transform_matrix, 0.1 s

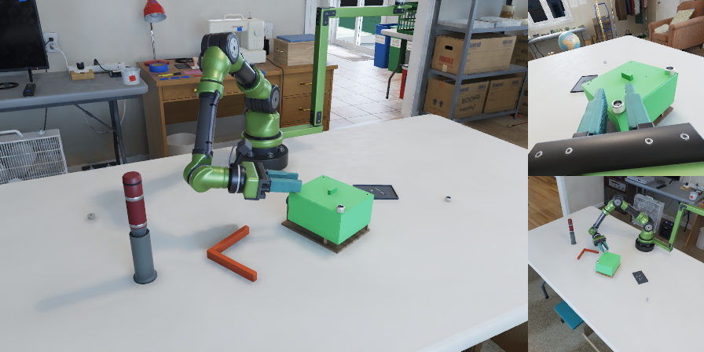R 383 -97 125, 27 95 -14, 96 -27 0, 28. Camera 1163 -548 581, -81 39 -44, 43 90 1
matrix: 0.036 0.962 0.272 0.383 0.139 -0.274 0.952 -0.097 0.990 0.003 -0.143 0.125; gripper: 0.028

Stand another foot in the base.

matrix: 0.046 0.969 0.244 0.391 0.190 -0.249 0.950 -0.082 0.981 0.002 -0.196 0.137
